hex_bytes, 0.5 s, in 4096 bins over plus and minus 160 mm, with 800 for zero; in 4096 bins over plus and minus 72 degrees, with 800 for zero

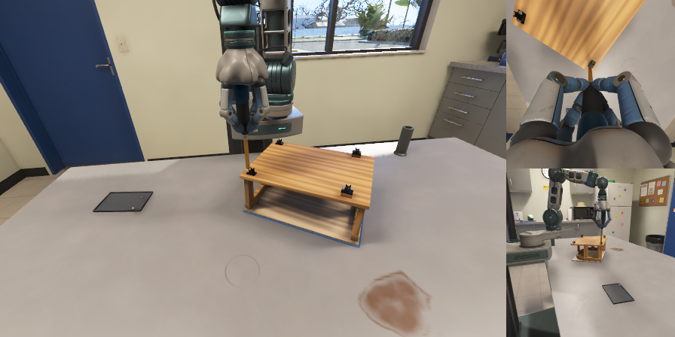R -27 180 513, 0 100 0, -61 0 -79, 16, tips 0 -17 154, 18 0 155, 0 18 155, -17 0 155. Base. Camera 448, -2 51 86, 100 4 0

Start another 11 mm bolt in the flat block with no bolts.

7FF7F9840800800800FE18008008008008008007F38007FF800800800800800800
